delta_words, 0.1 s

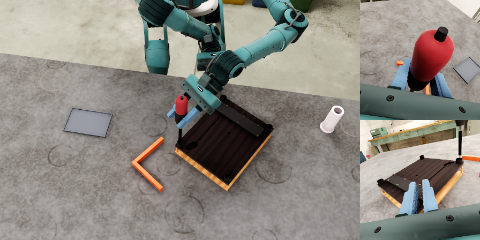R 127 960 753, 9 14 -99, -100 0 -10, 11. L -5 857 553, -69 51 -52, -61 -1 79, 34. Base. Camera 1830, 0 84 54, 100 0 0

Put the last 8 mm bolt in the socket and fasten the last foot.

R right 0 L down 6 away 1 tipaway 0 close 24 B500500500
